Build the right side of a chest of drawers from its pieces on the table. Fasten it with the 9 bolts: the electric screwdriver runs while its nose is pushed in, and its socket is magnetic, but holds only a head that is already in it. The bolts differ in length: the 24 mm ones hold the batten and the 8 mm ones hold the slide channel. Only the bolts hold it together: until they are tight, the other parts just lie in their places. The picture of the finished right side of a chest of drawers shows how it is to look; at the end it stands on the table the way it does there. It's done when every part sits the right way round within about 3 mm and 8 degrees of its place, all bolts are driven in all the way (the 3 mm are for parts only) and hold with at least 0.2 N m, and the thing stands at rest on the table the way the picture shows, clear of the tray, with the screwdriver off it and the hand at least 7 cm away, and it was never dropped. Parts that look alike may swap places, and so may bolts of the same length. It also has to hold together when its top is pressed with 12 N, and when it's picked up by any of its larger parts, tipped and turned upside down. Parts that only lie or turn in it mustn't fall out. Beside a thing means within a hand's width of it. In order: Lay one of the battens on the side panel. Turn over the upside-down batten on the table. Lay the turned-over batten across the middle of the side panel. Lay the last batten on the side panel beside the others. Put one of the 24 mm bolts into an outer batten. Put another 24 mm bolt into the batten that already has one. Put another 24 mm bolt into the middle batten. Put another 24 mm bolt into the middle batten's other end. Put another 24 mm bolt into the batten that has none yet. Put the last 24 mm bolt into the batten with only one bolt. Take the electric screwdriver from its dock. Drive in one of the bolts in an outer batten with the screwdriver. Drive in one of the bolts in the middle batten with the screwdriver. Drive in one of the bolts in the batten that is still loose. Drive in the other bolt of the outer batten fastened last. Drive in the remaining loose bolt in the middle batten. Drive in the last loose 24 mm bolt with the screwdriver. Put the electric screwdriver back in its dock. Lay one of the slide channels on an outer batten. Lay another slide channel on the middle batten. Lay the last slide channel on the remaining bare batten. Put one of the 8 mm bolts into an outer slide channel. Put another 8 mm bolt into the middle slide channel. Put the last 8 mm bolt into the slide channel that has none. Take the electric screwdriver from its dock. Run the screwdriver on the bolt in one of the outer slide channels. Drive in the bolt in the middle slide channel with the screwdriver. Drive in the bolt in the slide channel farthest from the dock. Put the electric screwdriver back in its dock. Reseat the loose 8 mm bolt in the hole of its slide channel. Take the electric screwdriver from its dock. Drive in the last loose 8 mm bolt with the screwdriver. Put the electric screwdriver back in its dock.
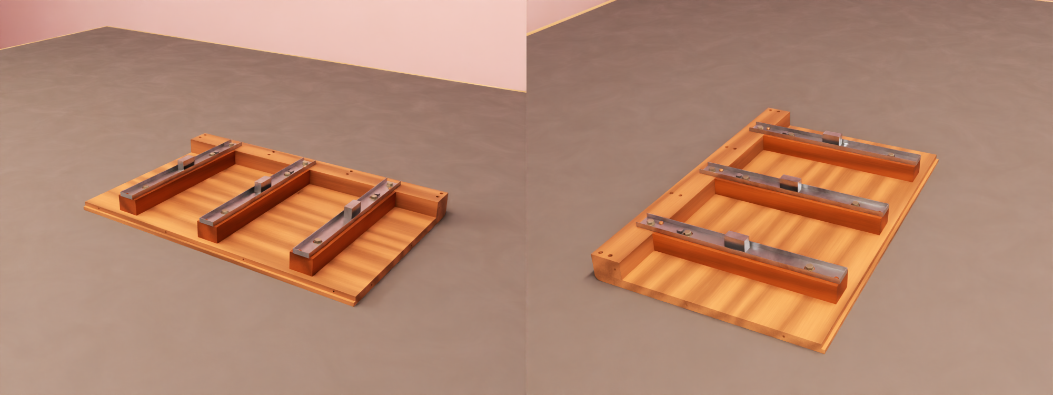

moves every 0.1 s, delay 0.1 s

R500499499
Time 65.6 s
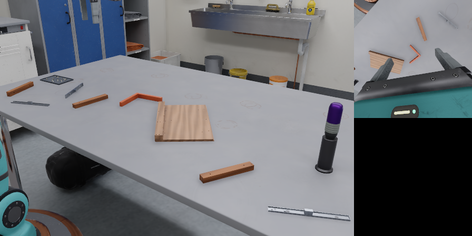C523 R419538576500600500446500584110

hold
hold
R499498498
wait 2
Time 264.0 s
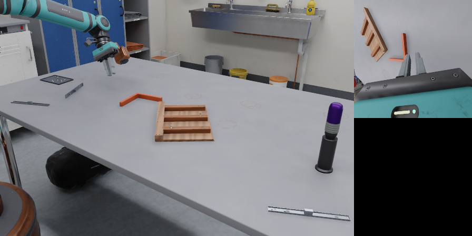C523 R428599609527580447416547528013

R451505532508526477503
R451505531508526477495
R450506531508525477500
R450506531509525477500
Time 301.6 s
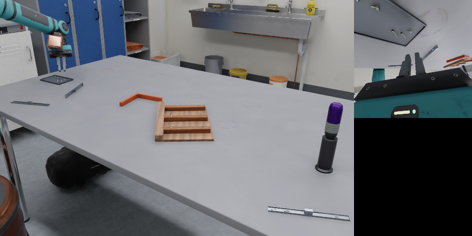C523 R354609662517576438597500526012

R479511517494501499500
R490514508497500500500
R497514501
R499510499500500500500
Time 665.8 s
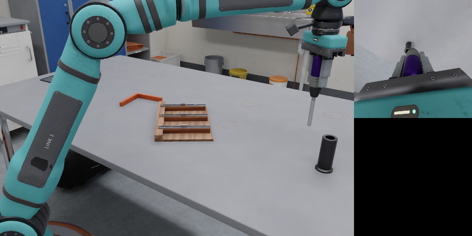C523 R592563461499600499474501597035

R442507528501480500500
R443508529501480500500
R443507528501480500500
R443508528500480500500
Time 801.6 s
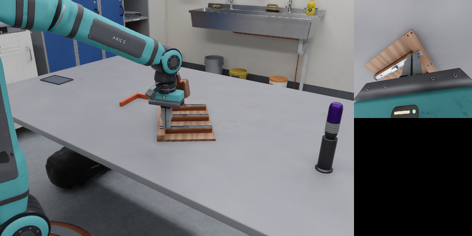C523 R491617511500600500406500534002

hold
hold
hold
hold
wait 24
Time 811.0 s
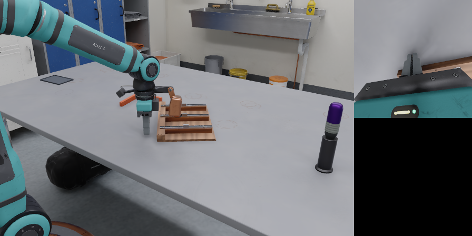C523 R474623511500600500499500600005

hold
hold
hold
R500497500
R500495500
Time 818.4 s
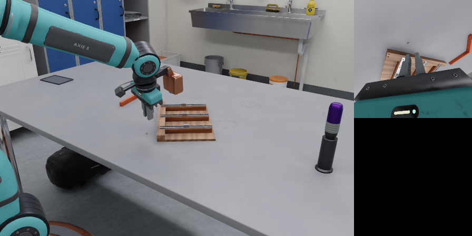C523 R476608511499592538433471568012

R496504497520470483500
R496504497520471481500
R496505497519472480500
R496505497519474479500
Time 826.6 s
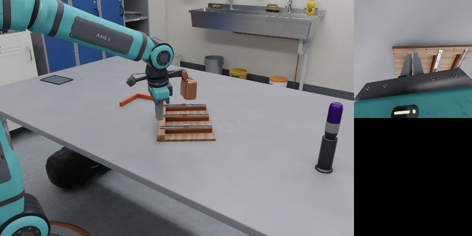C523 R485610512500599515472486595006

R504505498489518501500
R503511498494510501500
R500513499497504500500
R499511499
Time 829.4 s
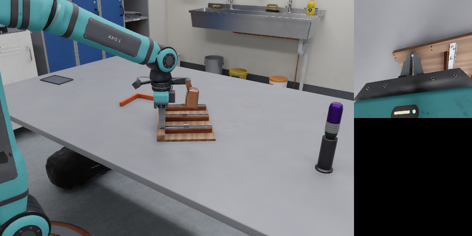C523 R487616511499600499499501600006

hold
R500501499
hold
R498500499
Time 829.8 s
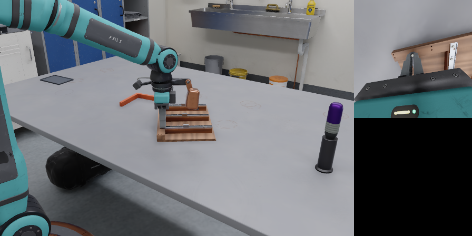C523 R488617511499600499499501600006

R498500500
hold
hold
hold
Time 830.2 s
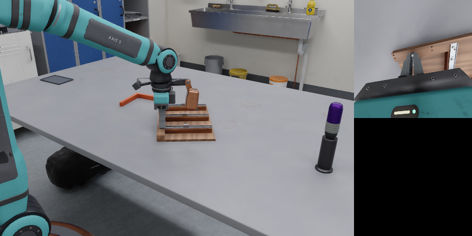C523 R487617511499600499499501600006

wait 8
R500499499
R500498499500500500515
R500497499500500500503
hold
R499498500
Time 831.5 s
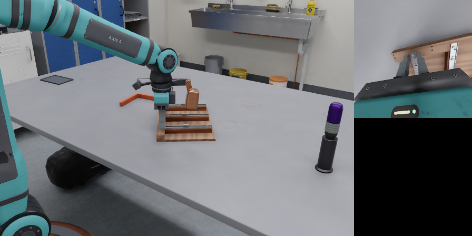C523 R488617511499600499499501600021

hold
hold
R500498499
R500496499
R499495499500500500514
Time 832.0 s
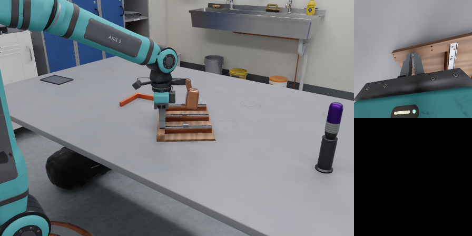C523 R488617511499600499499501600008

R499494500
R499494500
R500495500
hold
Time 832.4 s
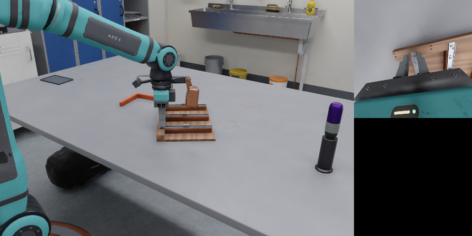C523 R487615511499600499499501600022

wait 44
R499497499
R499493500
R499487500
R501476500
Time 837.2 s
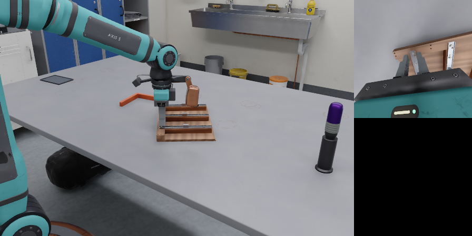C523 R488614511499600499499501600022

R507468497
R519467491
R531472485500499500500
R542478479
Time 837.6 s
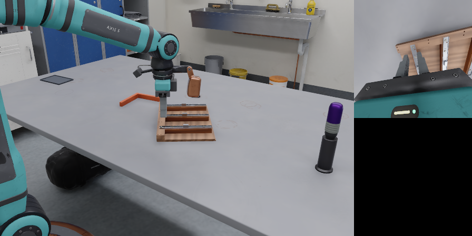C523 R489606511499600499499501600022

R548481475500499500540
R553482473500499500500
R555482472
R556481472500499499500
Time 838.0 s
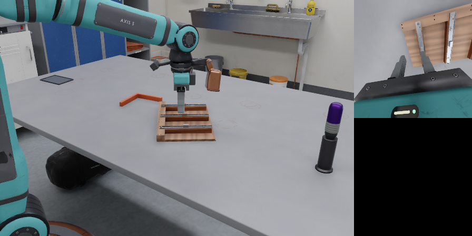C523 R506598503498600499498501600050

R556481472500499499500
R555481473500498499500
R556483474
R556484474
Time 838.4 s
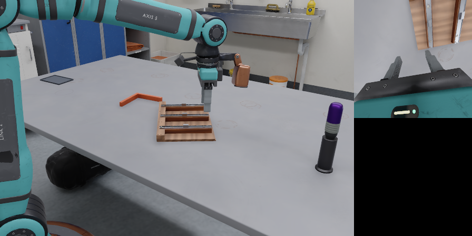C523 R525592493498600500497500600062

R556484474500499499500
R556484474
R556483473500499500500
R556482473500499500500
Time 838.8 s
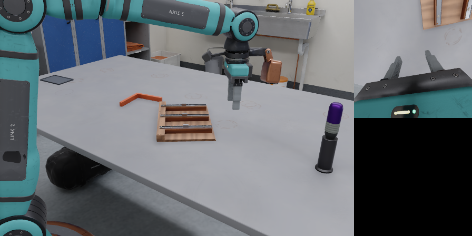C523 R543587485499600500495500600062

R556482472
R555482473499498499500
R554483474
R554484474
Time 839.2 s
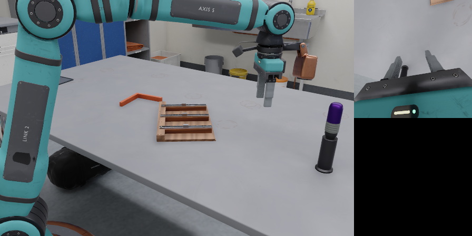C523 R565580474498600500494500600062

R553484474500499499500
R553483474
R553482474
R553482474500499500500
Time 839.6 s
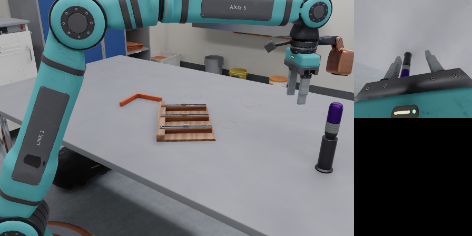C523 R584575465499600500492500600062

R549483476
R538487482500499500500
R525491488
R512498494
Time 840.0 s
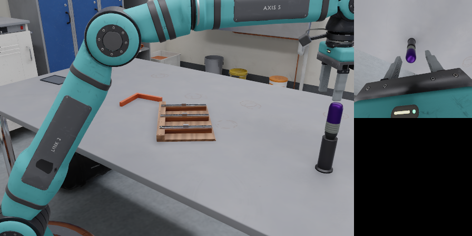C523 R602570456499600500491500600062

R504503498
R500507500
R499505501
hold
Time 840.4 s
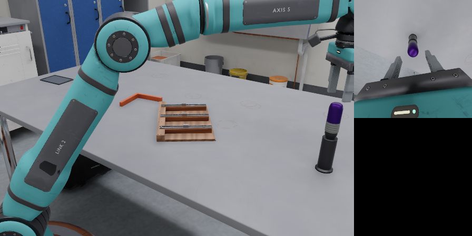C523 R605570454499600500491500600062

hold
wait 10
R498499500
R498501500
R499505500
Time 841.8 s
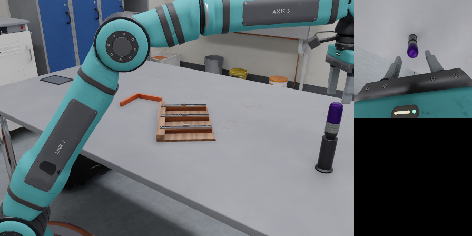C523 R605571455499600500491500600062

R499511499
R499518499
R499522499
R499524500
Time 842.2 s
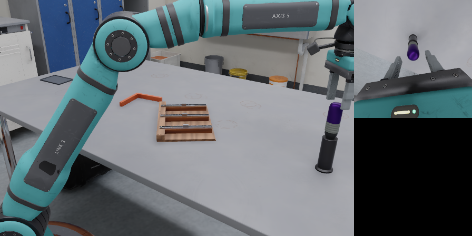C523 R605576454499600500491500600062

R500528500
R499532500
R499532500
R498528500499500499500
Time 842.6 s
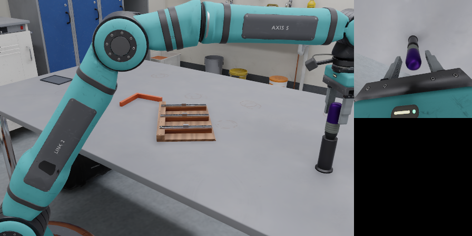C523 R605585454499600500491500600062

R498519500
R498510501
R499503501
hold
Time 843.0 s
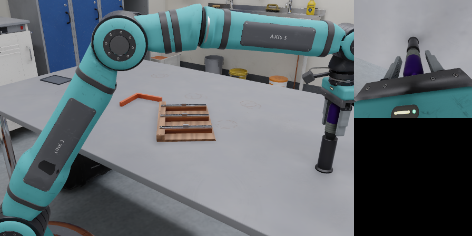C523 R605593454499600499491501600062

R499499500
R499498500500500500460
R498498500500500500460
R499498500500500500460
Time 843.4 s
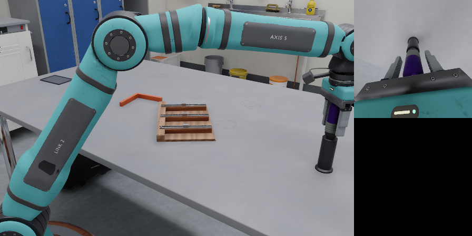C523 R605594454499600499491501600061

R498499500500500500461
hold
hold
hold
R499499500
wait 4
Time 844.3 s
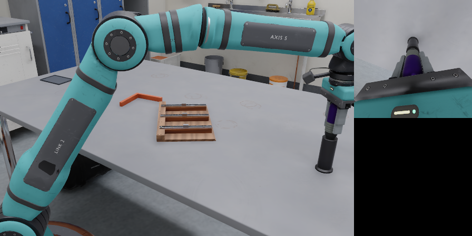C523 R605594454499600500491500600035

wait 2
R499497500
R499494500
R499485500
R500469500
R500454500
R499444500
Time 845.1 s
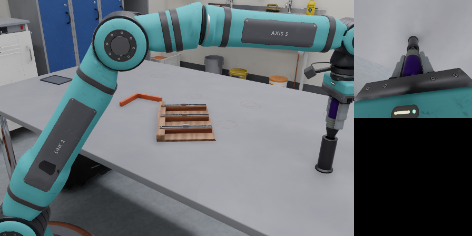C523 R606590454499600499491501600035

R498442499
R497442500
R493450502500498500500
R485464507500495500500
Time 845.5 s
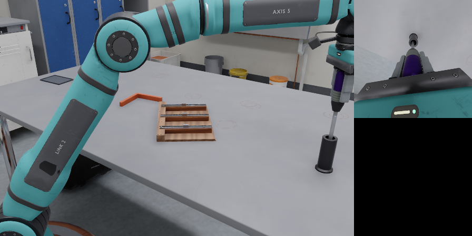C523 R605569454499600499491501600035

R472480513500490500500
R457494520500485500500
R447502525500481500500
R441505528500479500500
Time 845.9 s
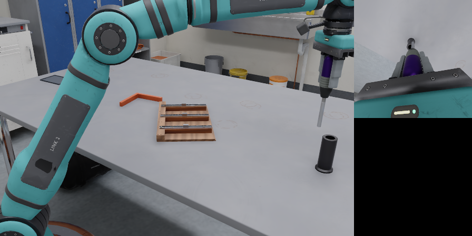C523 R596563459499600499478501598035

R439506530501479500500
R439506530501479500500
R439506529501479500500
R441507528500478500500
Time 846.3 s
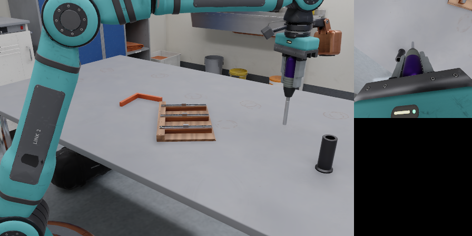C523 R575566469500600499454501589035

R441508528500478500500
R441508529500478500500
R440508529500479501500
R441508528501479501500
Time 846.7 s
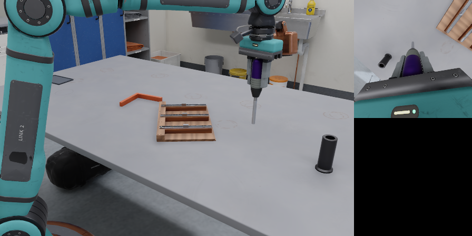C523 R555570480500600499432501573035

R441508527501479501500
R440507527501478500500
R439507528500478500500
R439508528500478500500
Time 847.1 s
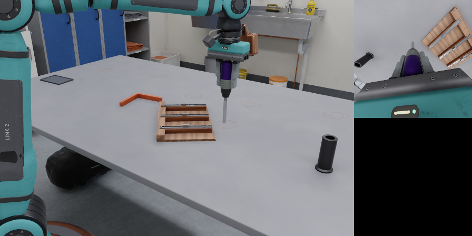C523 R534574489500600499415501553035

R440509528500479500500
R440509529501479501500
R440508530501479501500
R440507530501478501500
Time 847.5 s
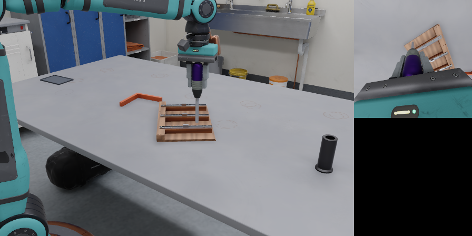C523 R513577500500600499404501529035

R444506527500479500500
R449505524500481500500
R461506519501486500500
R475508512501491501500
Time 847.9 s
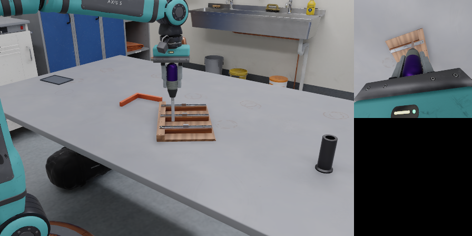C523 R496580508501600498400501507035

R488510506
R496509502
R499506500
R499502499
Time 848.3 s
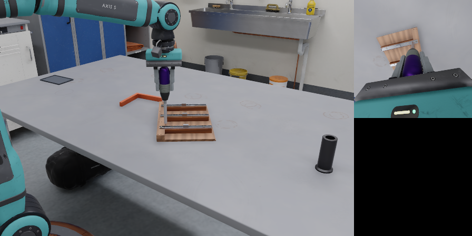C523 R490584512500600499400500499035

hold
hold
hold
R500498500
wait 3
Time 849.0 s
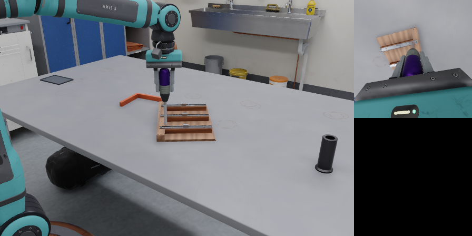C523 R490585512500600499400500499035

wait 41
R497498500
R495499500
R493500501
R493500501
R493501501
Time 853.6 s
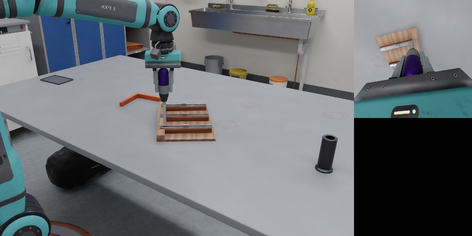C523 R489585512500600499400500499035

R493501500
R493501500
R495500500
R497500500
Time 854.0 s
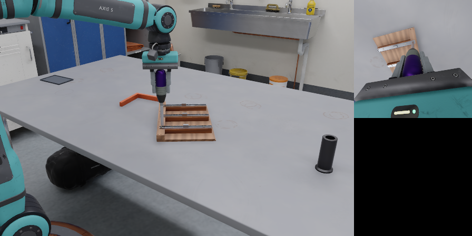C523 R487586512500600499400500499035

R499501500
hold
R499500500
R499500499
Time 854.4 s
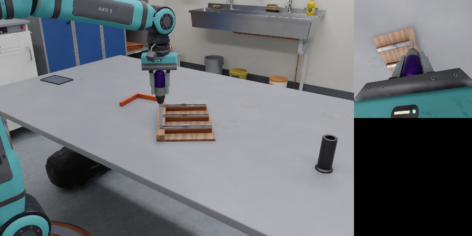C523 R486587513500600499400500499035

hold
R499500499
R499500499500499500500
hold
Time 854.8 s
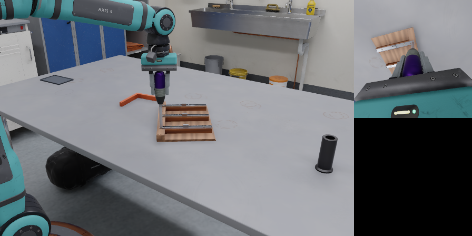C523 R486588513500600499400500499035

R500498499500500500500
hold
hold
R499498500
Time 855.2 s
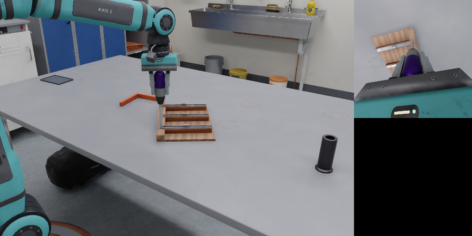C523 R486588513500600499400500499035

hold
hold
hold
hold
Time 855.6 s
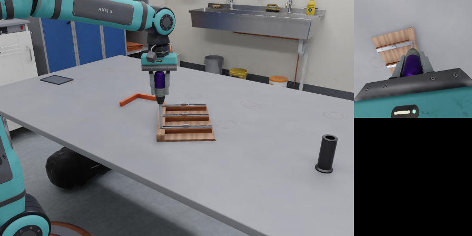C523 R486588513500600499400500499035

hold
hold
hold
hold
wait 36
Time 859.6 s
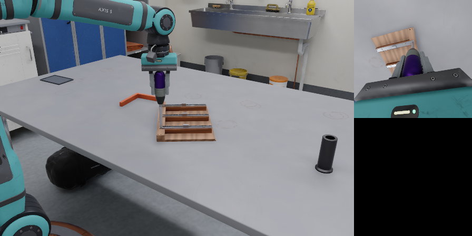C523 R486588513500600499400500499035

hold
R499498499
R497498499501500498500
R494499499501500495500
R489499499501499491500
R485500499500499488500
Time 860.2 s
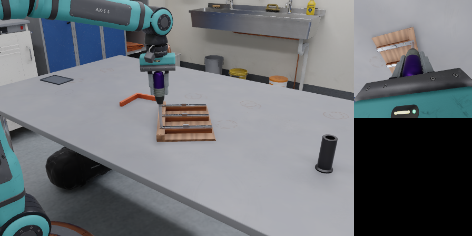C523 R485588513504600500400504499035

R483501499500500486500
R483501499500500485500
R485501499501500487500
R489501500501500490500
